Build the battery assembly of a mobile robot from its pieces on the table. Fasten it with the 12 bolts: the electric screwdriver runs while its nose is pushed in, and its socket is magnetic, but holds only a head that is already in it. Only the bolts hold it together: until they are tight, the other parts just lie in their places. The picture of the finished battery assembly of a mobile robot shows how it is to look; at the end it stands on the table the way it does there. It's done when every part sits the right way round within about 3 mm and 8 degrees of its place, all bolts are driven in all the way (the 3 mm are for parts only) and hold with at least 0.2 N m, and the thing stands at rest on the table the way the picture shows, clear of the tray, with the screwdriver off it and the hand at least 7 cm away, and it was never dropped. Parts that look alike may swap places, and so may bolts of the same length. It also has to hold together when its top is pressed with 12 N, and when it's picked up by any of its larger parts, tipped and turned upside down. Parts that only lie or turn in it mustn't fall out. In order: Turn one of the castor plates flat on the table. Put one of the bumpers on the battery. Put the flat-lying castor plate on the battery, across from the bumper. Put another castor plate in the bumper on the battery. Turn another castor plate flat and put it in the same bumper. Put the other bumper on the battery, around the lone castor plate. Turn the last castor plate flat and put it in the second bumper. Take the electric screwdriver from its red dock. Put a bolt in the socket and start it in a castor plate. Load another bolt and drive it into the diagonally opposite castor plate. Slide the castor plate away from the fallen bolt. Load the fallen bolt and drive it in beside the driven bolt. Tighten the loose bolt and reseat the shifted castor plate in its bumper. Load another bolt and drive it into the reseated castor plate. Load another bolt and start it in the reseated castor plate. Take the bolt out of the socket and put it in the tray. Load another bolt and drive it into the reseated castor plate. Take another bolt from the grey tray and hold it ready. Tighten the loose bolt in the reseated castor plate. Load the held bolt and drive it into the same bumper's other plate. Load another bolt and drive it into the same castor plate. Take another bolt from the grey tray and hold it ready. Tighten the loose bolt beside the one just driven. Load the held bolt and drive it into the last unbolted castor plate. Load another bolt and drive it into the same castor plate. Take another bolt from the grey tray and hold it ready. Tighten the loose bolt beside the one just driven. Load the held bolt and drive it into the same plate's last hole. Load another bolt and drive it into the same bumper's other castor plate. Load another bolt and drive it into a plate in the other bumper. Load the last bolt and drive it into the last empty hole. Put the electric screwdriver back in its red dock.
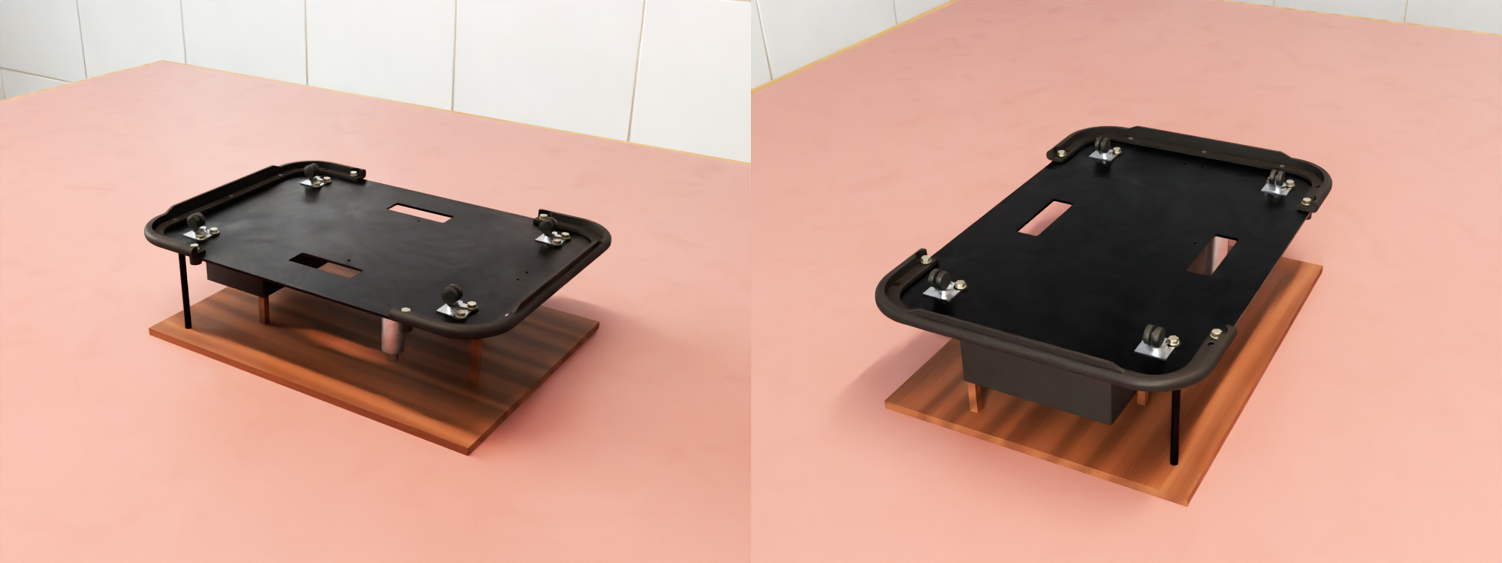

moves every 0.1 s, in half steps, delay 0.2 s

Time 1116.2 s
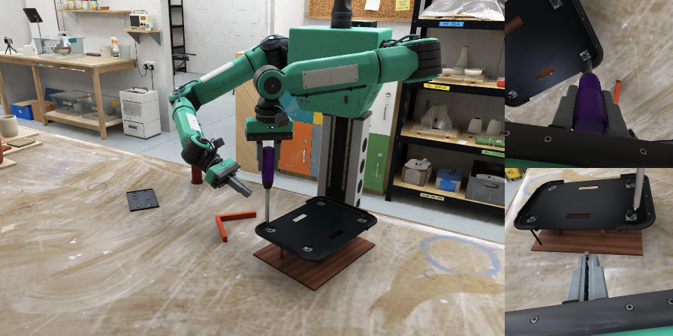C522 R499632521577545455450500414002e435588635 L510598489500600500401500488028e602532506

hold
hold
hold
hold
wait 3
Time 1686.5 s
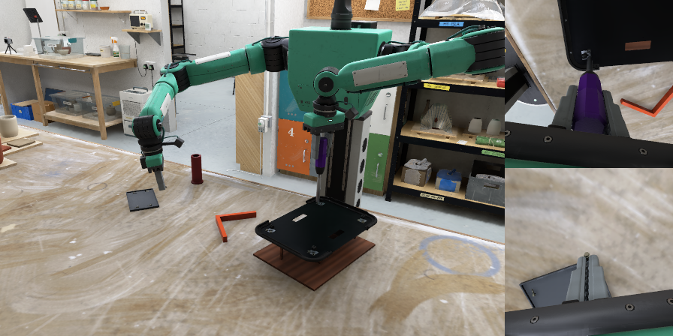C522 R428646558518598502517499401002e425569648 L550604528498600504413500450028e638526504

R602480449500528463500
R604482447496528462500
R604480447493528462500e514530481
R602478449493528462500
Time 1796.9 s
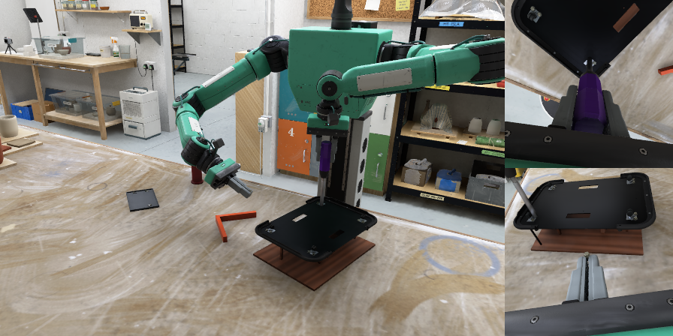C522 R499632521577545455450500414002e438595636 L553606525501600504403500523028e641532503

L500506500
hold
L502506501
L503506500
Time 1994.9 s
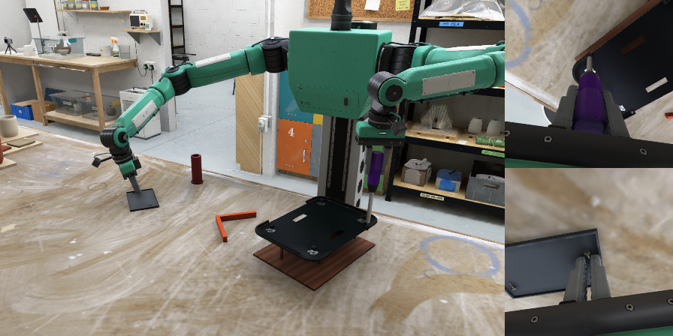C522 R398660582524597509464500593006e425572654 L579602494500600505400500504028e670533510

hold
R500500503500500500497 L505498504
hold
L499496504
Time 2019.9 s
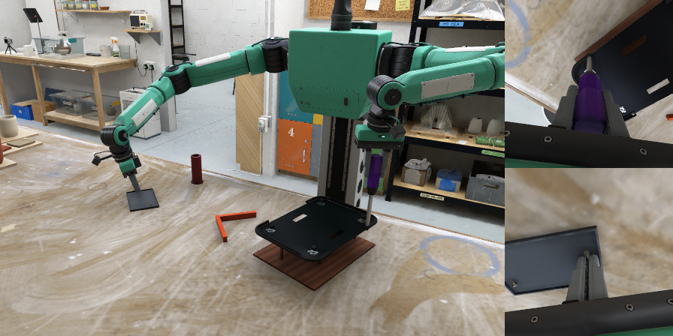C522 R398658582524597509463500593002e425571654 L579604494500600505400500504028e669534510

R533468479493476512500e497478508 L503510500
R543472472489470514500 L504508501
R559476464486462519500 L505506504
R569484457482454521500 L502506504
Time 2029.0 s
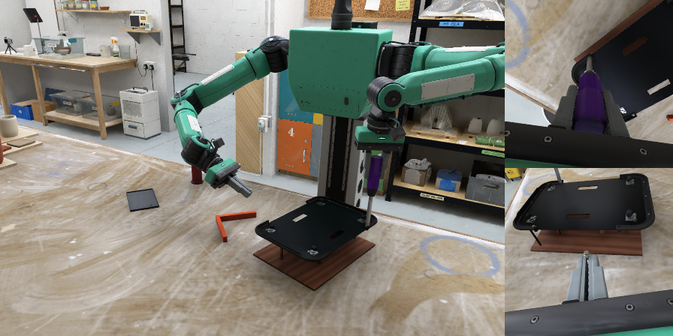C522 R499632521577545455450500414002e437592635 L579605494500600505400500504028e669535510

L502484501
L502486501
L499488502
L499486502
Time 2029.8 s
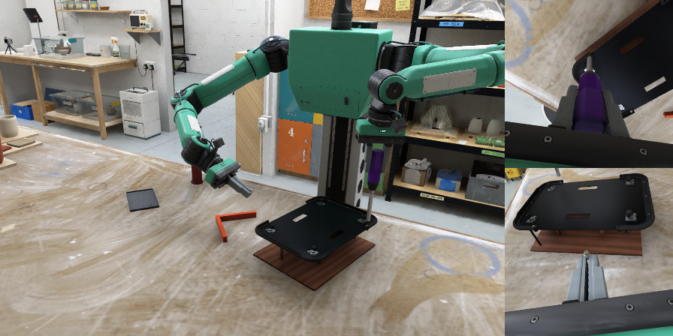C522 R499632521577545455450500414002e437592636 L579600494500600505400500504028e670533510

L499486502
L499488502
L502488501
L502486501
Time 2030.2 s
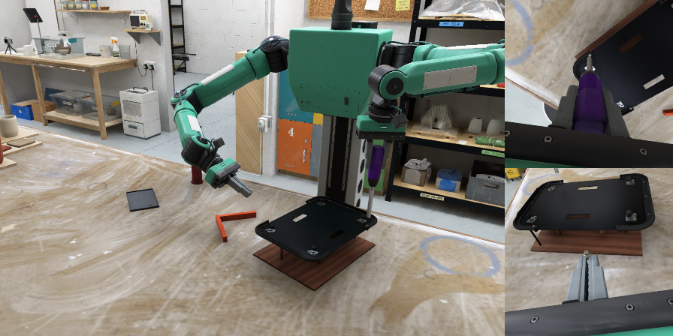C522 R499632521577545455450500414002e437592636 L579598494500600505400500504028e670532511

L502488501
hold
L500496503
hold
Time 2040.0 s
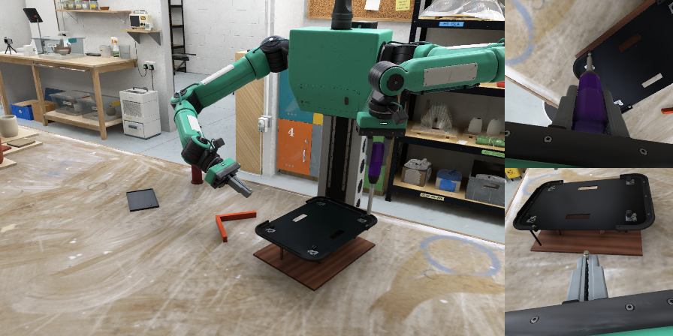C522 R499632521577545455450500414002e437592636 L579596494500600505400500504028e670532511

L450488520500496500500
L435488524500496500500
L423486527498494499500
L413486533499492502500
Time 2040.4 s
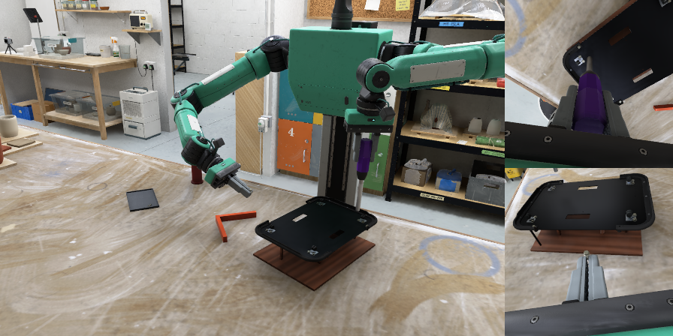C522 R499632521577545455449500414002e437592636 L570594497500600505400500502028e663529509

L410486538499492502500e411484486
L410486538500492500500
L408486537500494500500
L407486535499494502500
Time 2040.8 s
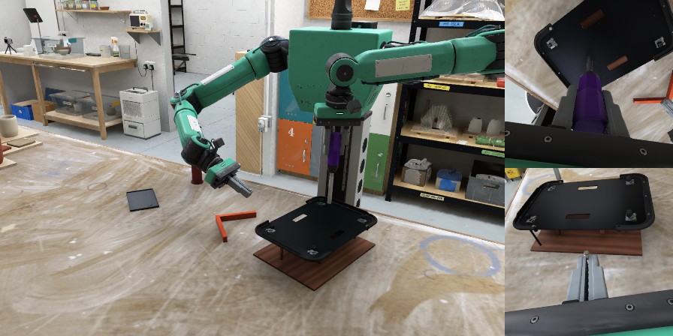C522 R499632521577545455450500414002e437592636 L551592504500600504400500496028e646526505

L407488535499492502500
L409488535500492500500e404490509
L408484537500492500500
L408482537499492502500
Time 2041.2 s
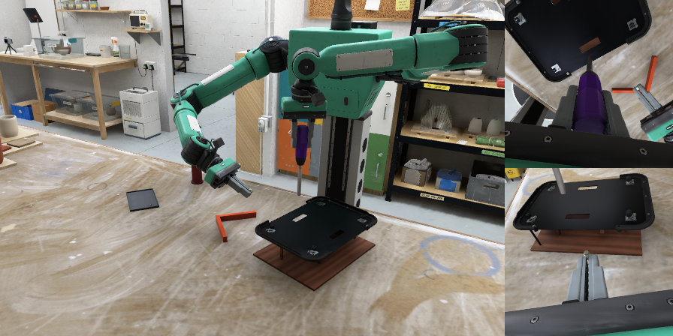C522 R499632521577545455450500414002e436592636 L531590511500600505400500490028e626524504

L416484533499494502500
L423486530500494503500
L437488525500494503500
L451488519500496500500
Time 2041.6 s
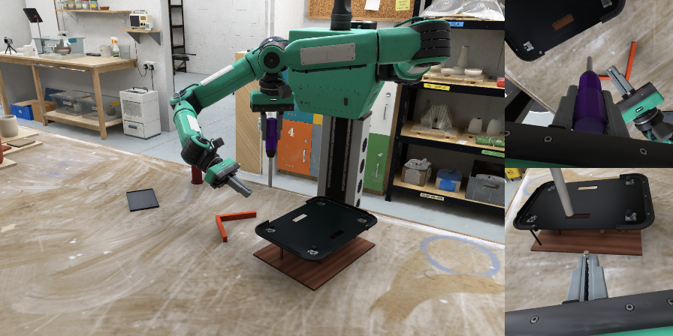C522 R499632521577545455450500414002e436592636 L511587518500600504401500485028e606522508

L466490512
L478492509499498502500
L491496506
L499496502
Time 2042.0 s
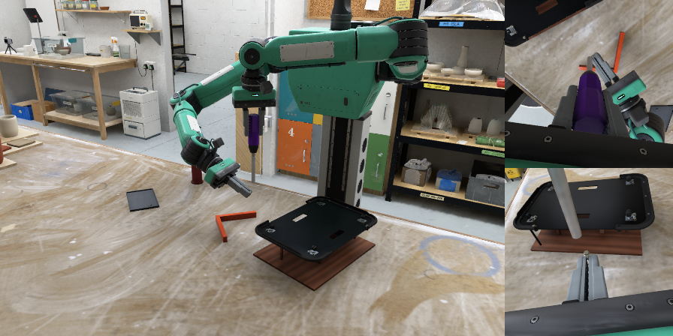C522 R499632521577545455450500414002e436592636 L500586522500600505402500483028e594522511

hold
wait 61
L504498501
L504502501
L503508500
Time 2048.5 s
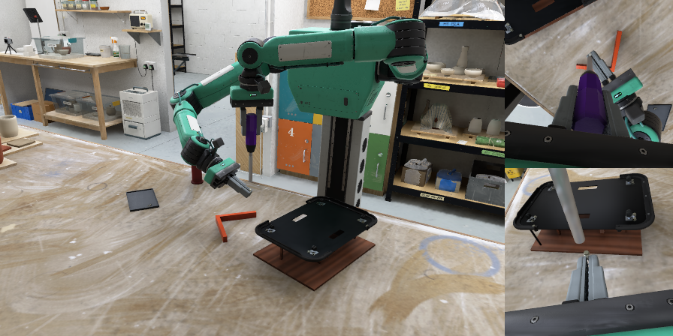C522 R499632521577545455450500414002e436592636 L499586522499600504402500482028e593522512

L503514500
L503516500
L504516501
R502496501 L504510501
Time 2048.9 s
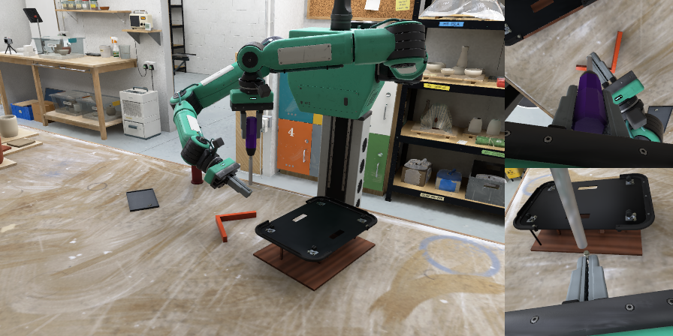C522 R499632521577545455450500414002e436592636 L499589522499600504402500482028e593523512

hold
L502498501
L500498500
L502498501
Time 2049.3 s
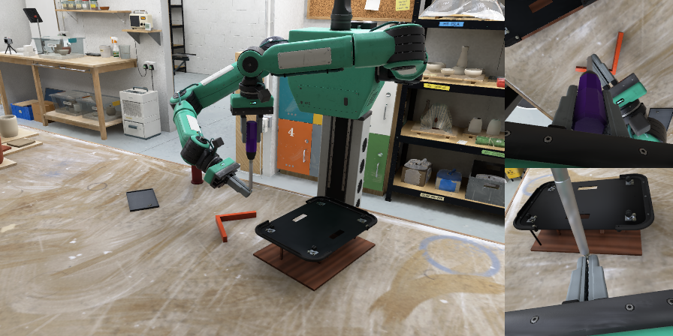C522 R499632521577545455450500414002e436592636 L499591522499600504402500482028e593525511

L506496502500498500500
L505496504500494500500
L502496504500492500500
L499498502500492500500
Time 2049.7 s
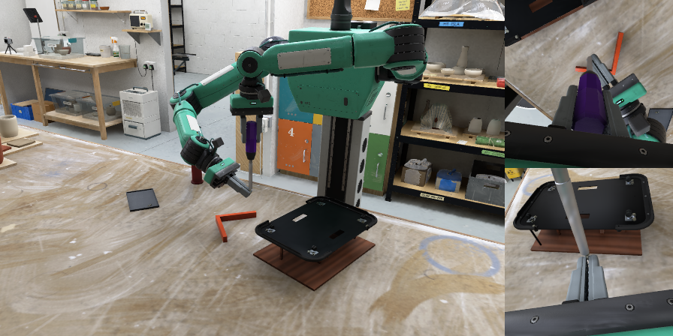C522 R499632521577545455450500414002e436592636 L499591522499600504402500481028e592525511

L501498498500494500500
L506498499500500500500
L507500500500508500500
L506498502500514500500
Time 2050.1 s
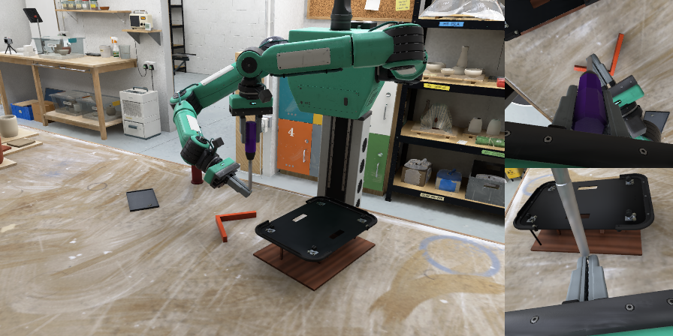C522 R498632521577545455450500414002e436592636 L499591522499600504403500476028e592525512

L503498502500520500500
L500498500500510500500
L501498496500494500500
L502500497500490500500
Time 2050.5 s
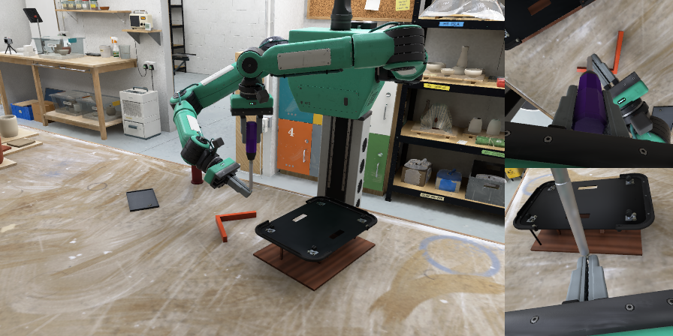C522 R499632521577545455450500414002e436592636 L499591522499600504401500487028e592525511

L504500501
hold
hold
hold
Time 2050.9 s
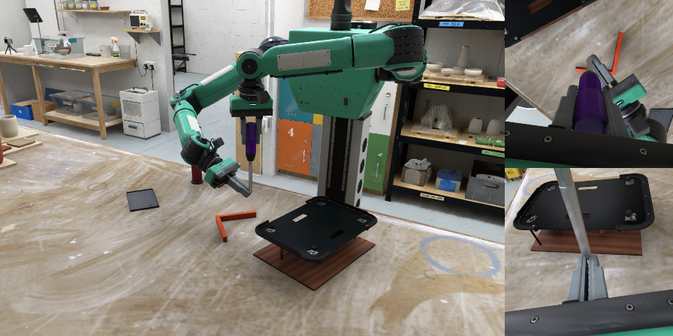C522 R499632521577545455450500414002e436592636 L499592521499600505402500482028e592526511

hold
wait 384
R502498501500500500509
hold
hold
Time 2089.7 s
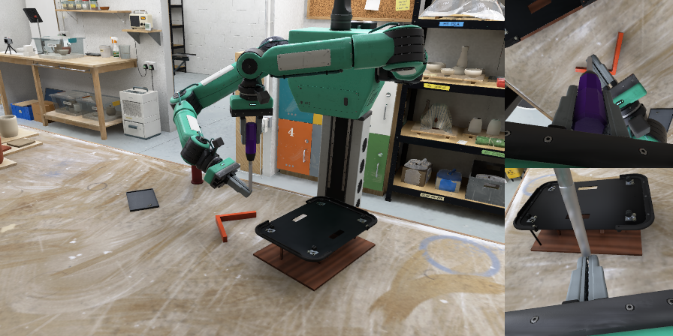C522 R499632521577545455450500414002e436592636 L499592521499600505402500482028e592526511

R504498501
hold
R500496503 L504494501
R495494506 L506492499
R486494512502496504500 L512488491
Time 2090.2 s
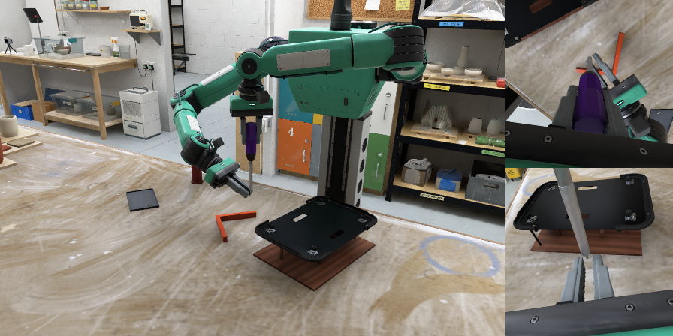C522 R499632521577545455450500414011e436592636 L499592521500600505402500482028e592525511

R476496519504494508497 L517488480
R461500526506490515505 L529492467
R446506532509484522500 L541494455
R431510536512478531500e484452491 L552496439
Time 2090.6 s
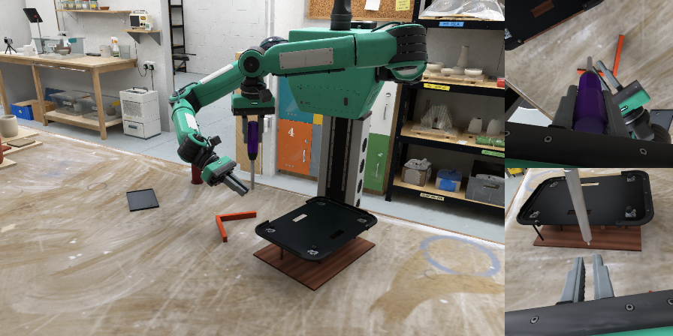C522 R495631523577548457451500413005e435590637 L501590519499600505402500482028e594525511

R417516538513476537500 L560500430
R409522542513472542500 L565506426
R404526546514468545500 L567508423
R396526543512468548500 L566508424
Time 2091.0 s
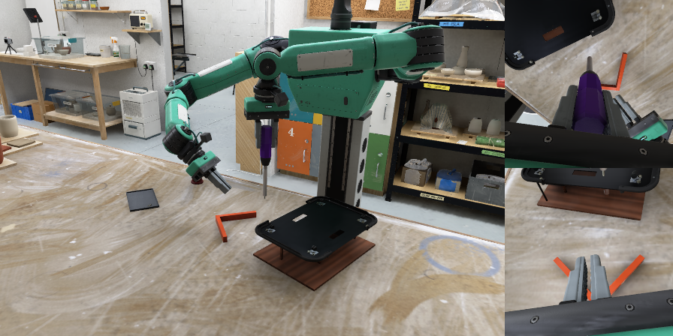C522 R480634530570566472465498406006e431581637 L511590507499600505402500482028e604525507

R395528541510468550500 L564508428e547508490
R392528542508468550500 L565508426
R392528542502468551500 L565508422
R395528541499468552500 L565510422
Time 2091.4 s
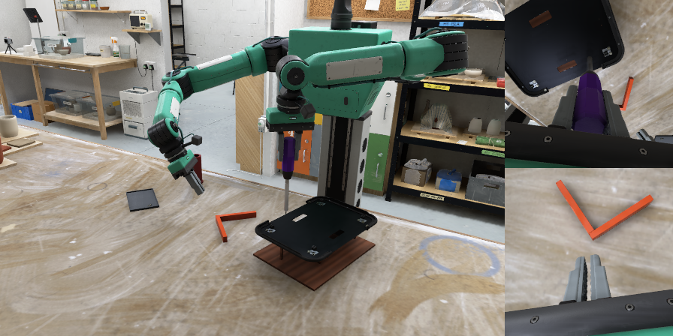C522 R458640539547588493488498401006e429573635 L525593490499600505402500482028e617528504

R393526540498468550500 L561508421
R397526538494470548500e489480524 L551508431
R403528537492470544500 L543508445
R415524531491474538500 L534506461
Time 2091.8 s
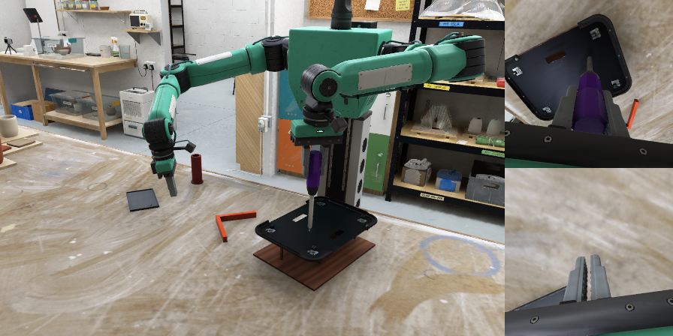C522 R434646548512599500513498401006e427568639 L538596473499600505402500482028e626531502

R431520523493480532500 L526504472
R450518518494484525500 L517504483
R469514512495490516500 L508502493
R486510509496494509500
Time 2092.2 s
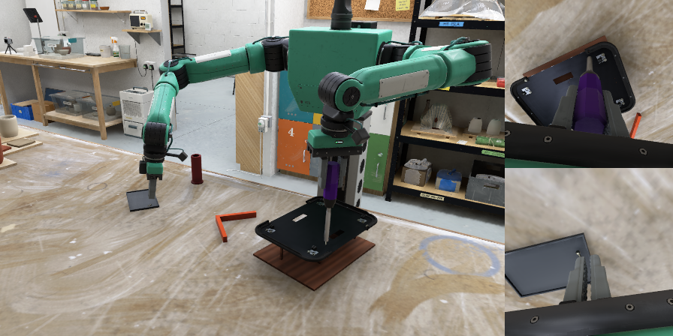C522 R415652555484598494532500405006e425565646 L546598463500600505402500482028e629533502

R496506505
L503496502
hold
hold
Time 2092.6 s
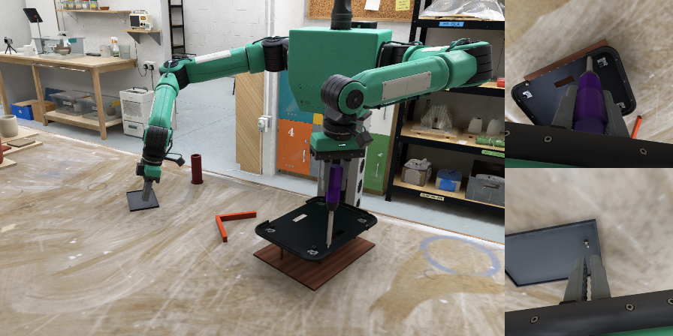C522 R410655556476597490537499407006e425566648 L547599461500600505402500482028e630534502

hold
hold
hold
hold
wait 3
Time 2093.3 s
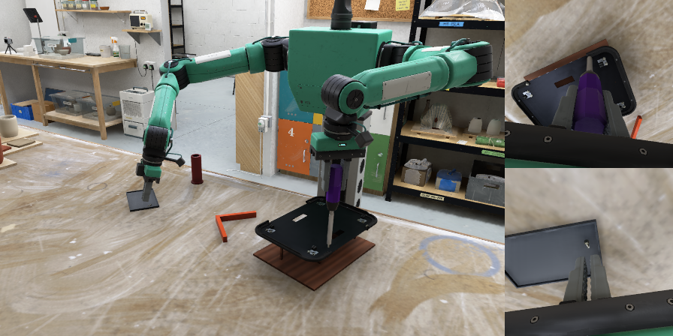C522 R410655556476597490537499407006e425566648 L547599461500600505402500482028e630534502

hold
hold
hold
hold
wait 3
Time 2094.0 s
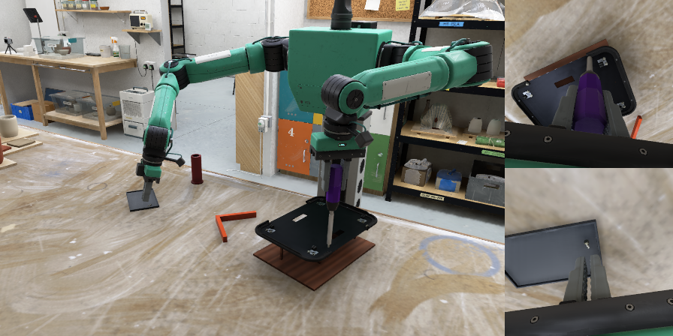C522 R410655556476597490537499407006e425566648 L547599461500600505402500482028e630534502

hold
hold
hold
hold
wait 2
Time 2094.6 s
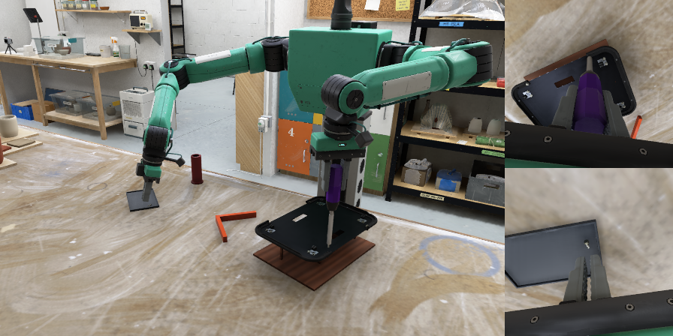C522 R410655556476597490537499407006e425566648 L547599461500600505402500482028e630534502

hold
hold
hold
hold
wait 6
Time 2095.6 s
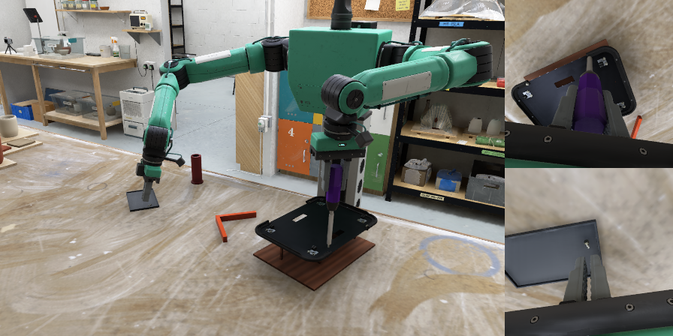C522 R410655556476597490537499407006e425566648 L547599461500600505402500482028e630534502

hold
hold
hold
hold
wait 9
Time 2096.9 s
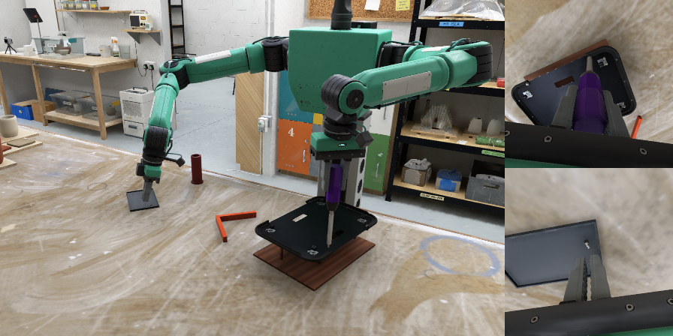C522 R410655556476597490537499407006e425566648 L547599461500600505402500482028e630534502

hold
hold
hold
hold
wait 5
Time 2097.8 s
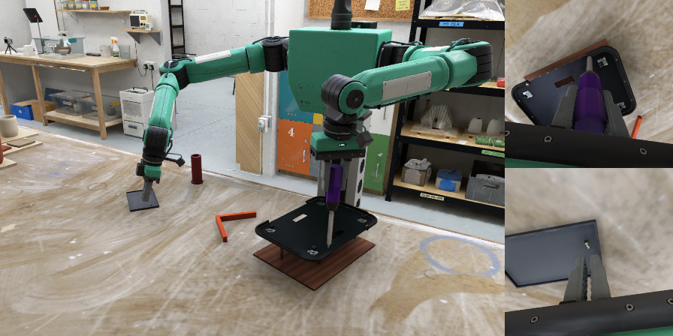C522 R410655556476597490537499407006e425566648 L547599461500600505402500482028e630534502

hold
hold
hold
hold
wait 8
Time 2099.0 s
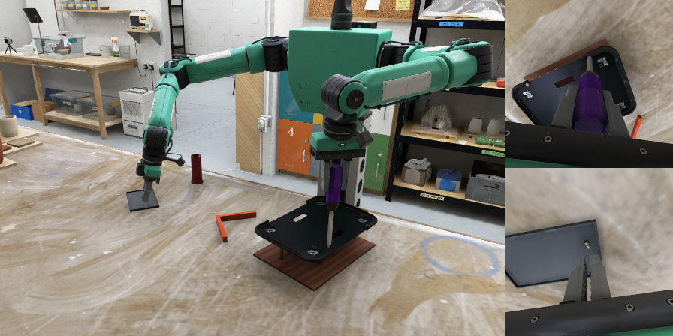C522 R410655556476597490537499407006e425566648 L547599461500600505402500482028e630534502

hold
hold
hold
hold
hold
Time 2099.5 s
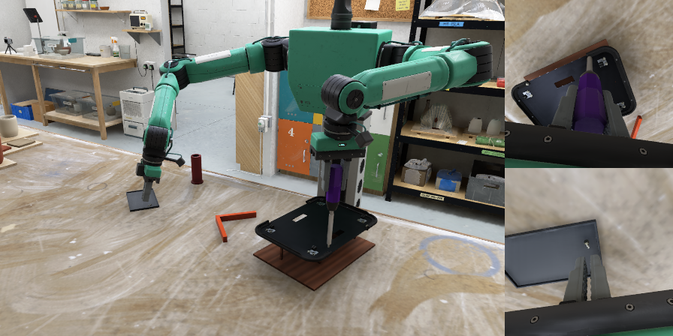C522 R410655556476597490537499407006e425566648 L547599461500600505402500482028e630534502

hold
hold
hold
hold
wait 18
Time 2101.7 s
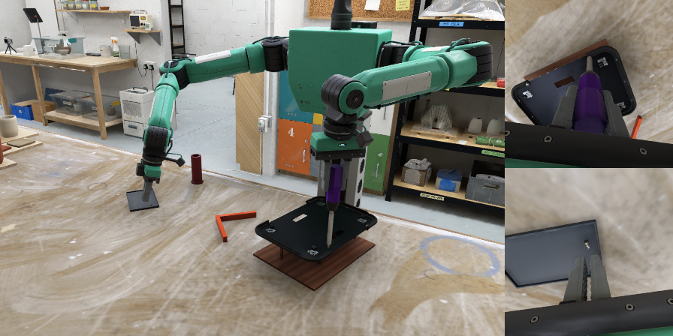C522 R410655556476597490537499407006e425566648 L547599461500600505402500482028e630534502

hold
hold
hold
hold
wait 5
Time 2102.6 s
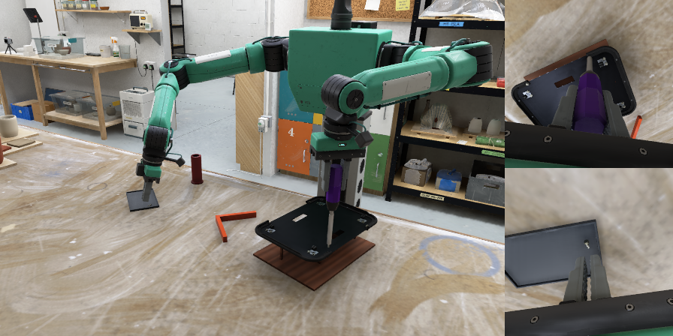C522 R410655556476597490537499407006e425566648 L547599461500600505402500482028e630534502

hold
hold
hold
hold
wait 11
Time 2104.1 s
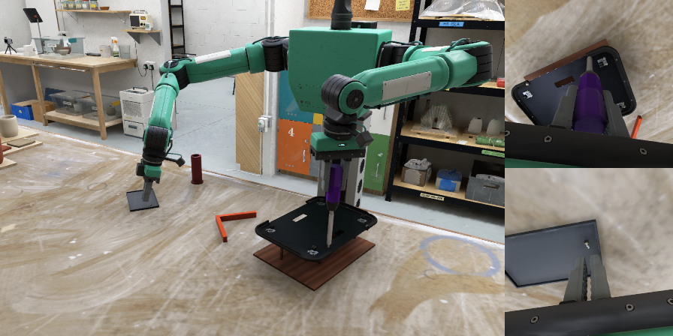C522 R410655556476597490537499407006e425566648 L547599461500600505402500482028e630534502

hold
hold
hold
hold
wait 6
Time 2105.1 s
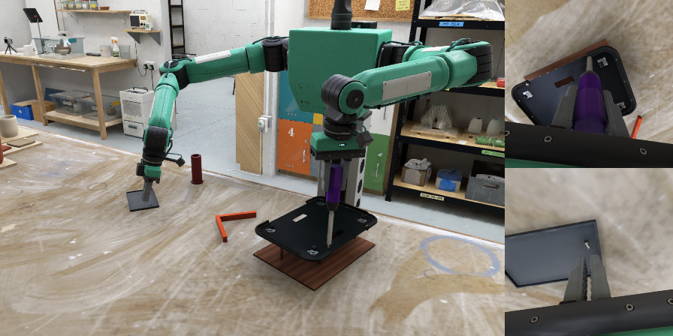C522 R410655556476597490537499407006e425566648 L547599461500600505402500482028e630534502

hold
hold
hold
hold
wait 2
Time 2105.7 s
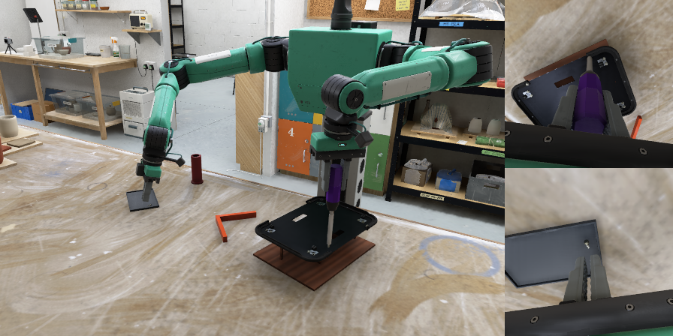C522 R410655556476597490537499407006e425566648 L547599461500600505402500482028e630534502

hold
hold
hold
hold
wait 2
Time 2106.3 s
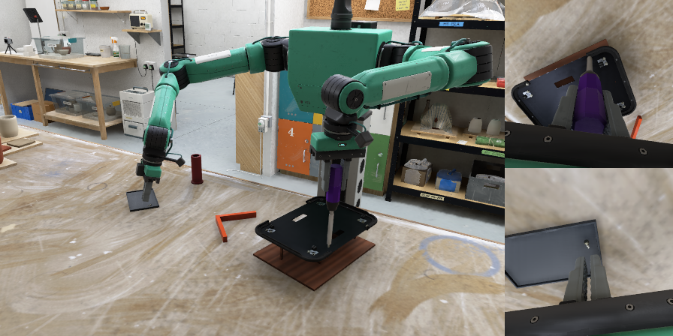C522 R410655556476597490537499407006e425566648 L547599461500600505402500482028e630534502

hold
hold
hold
hold
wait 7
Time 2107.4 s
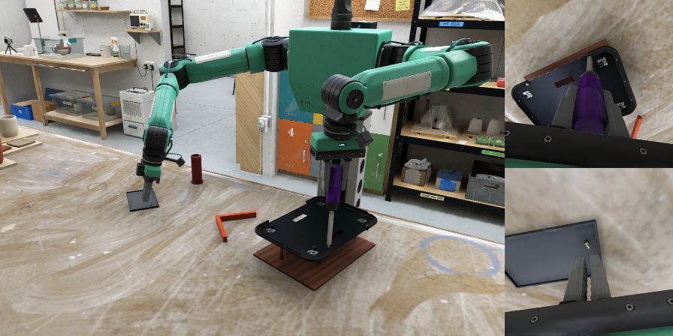C522 R410655556476597490537499407006e425566648 L547599461500600505402500482028e630534502

hold
hold
hold
hold
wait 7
